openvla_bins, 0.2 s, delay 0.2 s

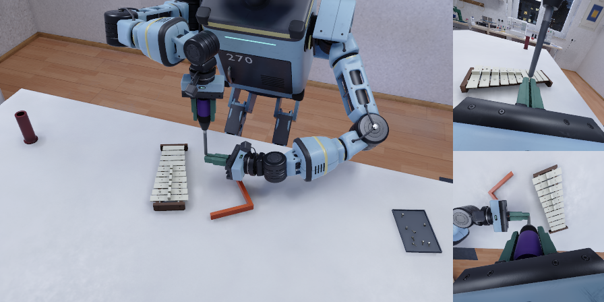R -63 -99 1189, 0 77 63, -100 -5 5, 38. L -54 22 1296, -94 -12 32, 32 -63 71, 2. Base. Camera 965, 0 -75 -67

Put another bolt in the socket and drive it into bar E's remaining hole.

128 131 130 128 128 128 3 128 128 128 128 128 128 0 128 128 128
